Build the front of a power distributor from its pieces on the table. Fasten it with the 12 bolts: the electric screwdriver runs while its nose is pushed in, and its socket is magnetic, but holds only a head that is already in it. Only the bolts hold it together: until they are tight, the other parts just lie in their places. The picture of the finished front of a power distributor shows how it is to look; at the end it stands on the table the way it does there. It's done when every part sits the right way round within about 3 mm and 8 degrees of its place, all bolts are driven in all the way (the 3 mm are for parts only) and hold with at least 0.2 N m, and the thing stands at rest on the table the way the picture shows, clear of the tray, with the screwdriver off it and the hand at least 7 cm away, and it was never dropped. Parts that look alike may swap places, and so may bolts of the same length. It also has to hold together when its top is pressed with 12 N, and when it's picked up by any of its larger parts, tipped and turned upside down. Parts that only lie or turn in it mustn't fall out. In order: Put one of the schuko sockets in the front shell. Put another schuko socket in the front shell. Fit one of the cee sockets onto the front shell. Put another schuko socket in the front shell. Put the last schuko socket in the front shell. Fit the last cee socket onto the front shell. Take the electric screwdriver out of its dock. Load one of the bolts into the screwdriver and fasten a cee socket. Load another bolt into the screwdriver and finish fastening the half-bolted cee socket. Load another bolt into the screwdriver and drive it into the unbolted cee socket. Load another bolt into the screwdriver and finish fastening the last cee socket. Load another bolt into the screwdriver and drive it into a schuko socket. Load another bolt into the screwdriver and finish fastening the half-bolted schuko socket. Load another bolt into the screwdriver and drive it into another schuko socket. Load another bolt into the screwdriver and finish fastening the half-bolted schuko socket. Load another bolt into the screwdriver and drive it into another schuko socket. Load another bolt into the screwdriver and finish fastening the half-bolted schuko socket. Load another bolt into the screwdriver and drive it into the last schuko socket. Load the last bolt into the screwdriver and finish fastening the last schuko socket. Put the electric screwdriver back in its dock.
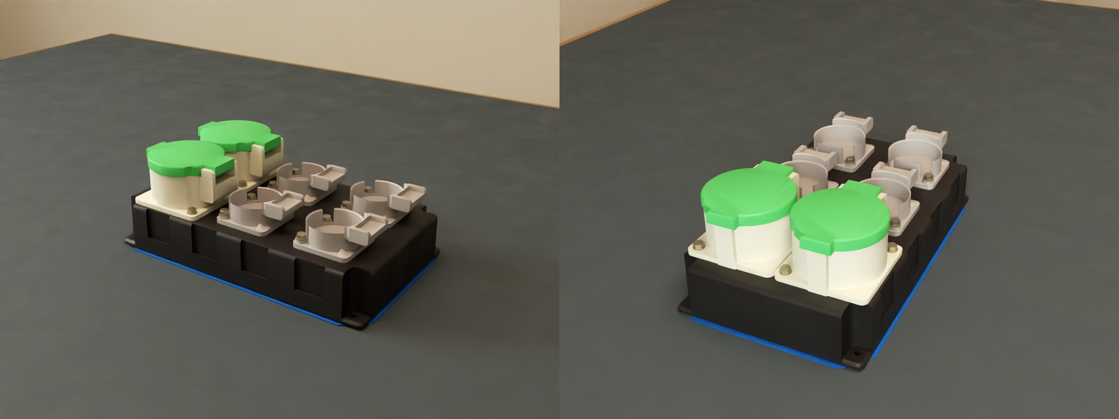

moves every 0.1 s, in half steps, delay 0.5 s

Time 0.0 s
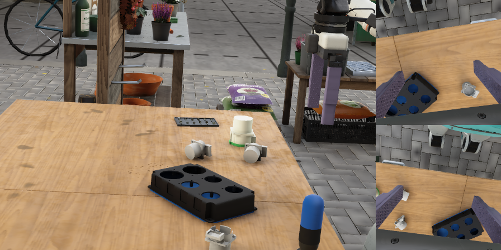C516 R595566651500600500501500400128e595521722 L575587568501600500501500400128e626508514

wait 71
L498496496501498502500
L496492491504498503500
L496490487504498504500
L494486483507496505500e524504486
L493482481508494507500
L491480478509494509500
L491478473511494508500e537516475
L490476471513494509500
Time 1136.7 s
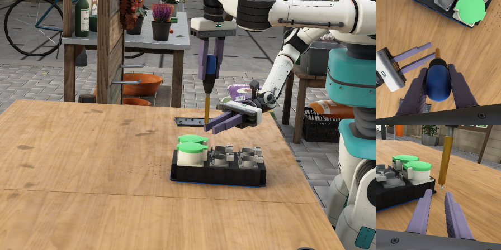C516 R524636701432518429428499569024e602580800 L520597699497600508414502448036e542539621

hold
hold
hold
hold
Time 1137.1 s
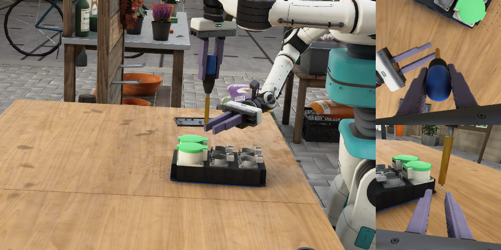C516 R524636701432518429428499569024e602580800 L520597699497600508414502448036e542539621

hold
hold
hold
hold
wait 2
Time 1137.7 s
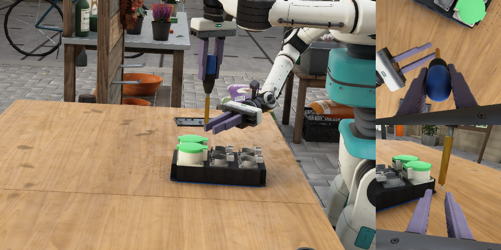C516 R524636701432518429428499569024e602580800 L520597699497600508414502448036e542539621

hold
hold
hold
hold
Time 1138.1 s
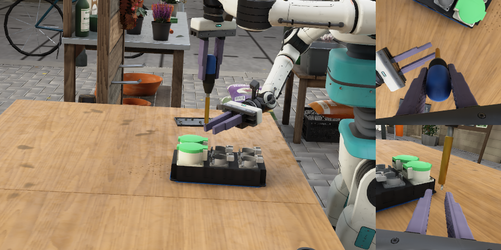C516 R524636701432518429428499569024e602580800 L520597699497600508414502448036e542539621

hold
hold
hold
hold
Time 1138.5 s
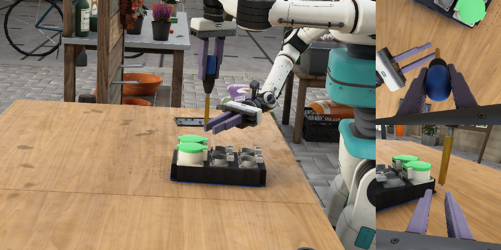C516 R524636701432518429428499569024e602580800 L520597699497600508414502448036e542539621

hold
hold
hold
hold
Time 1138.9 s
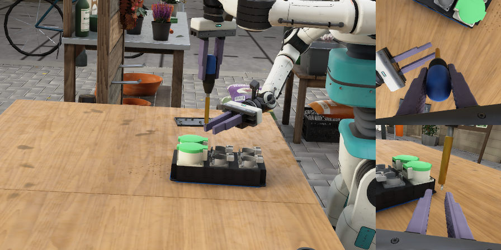C516 R524636701432518429428499569024e602580800 L520597699497600508414502448036e542539621

hold
hold
hold
hold
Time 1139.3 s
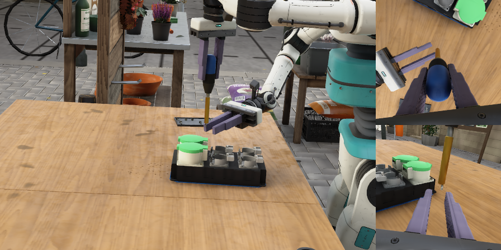C516 R524636701432518429428499569024e602580800 L520597699497600508414502448036e542539621

hold
hold
hold
hold
hold
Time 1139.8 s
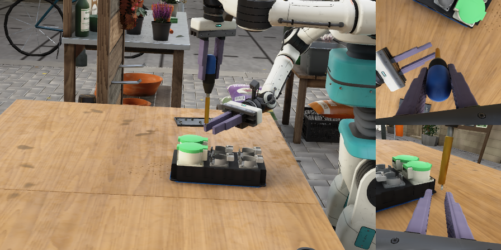C516 R524636701432518429428499569024e602580800 L520597699497600508414502448036e542539621

hold
hold
hold
hold
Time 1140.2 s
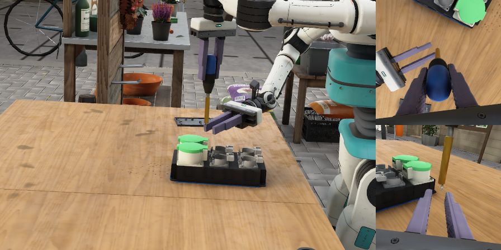C516 R524636701432518429428499569024e602580800 L520597699497600508414502448036e542539621

R500500500498500501490
R497500499
R495498498
R489494496
